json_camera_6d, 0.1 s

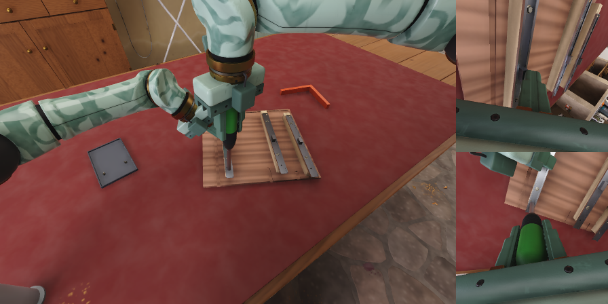R 3 -45 394, 0 63 77, 79 -47 39, 30. L -6 -43 541, 70 45 56, 72 -46 -53, 0. Base. Head -8 50. Camera 1205, 0 -64 -77
{"right": {"position": [0.003, -0.045, 0.394], "rotation": [-0.609, -0.615, 0.500, 0.793, -0.469, 0.389], "gripper": 0.030}, "left": {"position": [-0.006, -0.043, 0.541], "rotation": [-0.023, -0.768, 0.640, 0.716, -0.460, -0.525], "gripper": 0.000}, "base": [0.000, 0.000, 0.000], "head": [-0.133, 0.874]}

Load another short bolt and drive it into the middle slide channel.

{"right": {"position": [0.003, -0.043, 0.397], "rotation": [-0.609, -0.612, 0.504, 0.793, -0.469, 0.389], "gripper": 0.020}, "left": {"position": [-0.006, -0.041, 0.545], "rotation": [-0.023, -0.766, 0.642, 0.721, -0.458, -0.520], "gripper": 0.000}, "base": [0.000, 0.000, 0.000], "head": [-0.131, 0.874]}
